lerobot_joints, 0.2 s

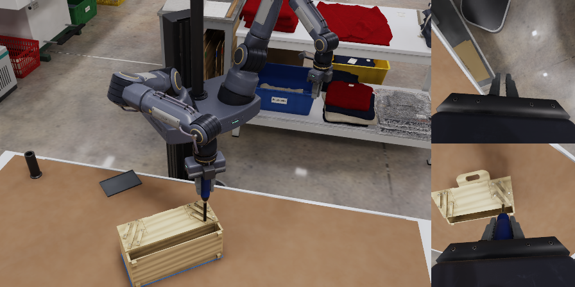R joints 38 51 61 71 -62 89 34, 559 -321 297, -1 0 -100, 24 97 0, 30. L joints -8 3 -23 116 -21 58 11, 345 330 312, 0 -1 -100, -26 97 -1, 11. Torso joints 592. Base. Camera 1339 -799 1186, -66 43 -62, 54 84 2
{"right_j1.pos": 38.4, "right_j2.pos": 50.7, "right_j3.pos": 61.4, "right_j4.pos": 70.7, "right_j5.pos": -62.2, "right_j6.pos": 88.9, "right_j7.pos": 33.6, "right_grip.pos": 27, "left_j1.pos": -8.0, "left_j2.pos": 3.1, "left_j3.pos": -22.8, "left_j4.pos": 116.0, "left_j5.pos": -21.2, "left_j6.pos": 57.8, "left_j7.pos": 11.2, "left_grip.pos": 10, "t1.pos": 592.4, "forward.pos": 0.0, "left.pos": 0.0, "turn_left.pos": 0.0}

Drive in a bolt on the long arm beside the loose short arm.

{"right_j1.pos": 38.1, "right_j2.pos": 49.7, "right_j3.pos": 61.9, "right_j4.pos": 69.7, "right_j5.pos": -61.1, "right_j6.pos": 90.1, "right_j7.pos": 33.0, "right_grip.pos": 0, "left_j1.pos": -8.0, "left_j2.pos": 3.0, "left_j3.pos": -22.8, "left_j4.pos": 116.1, "left_j5.pos": -21.2, "left_j6.pos": 57.7, "left_j7.pos": 11.2, "left_grip.pos": 10, "t1.pos": 592.8, "forward.pos": 0.0, "left.pos": 0.0, "turn_left.pos": 0.0}
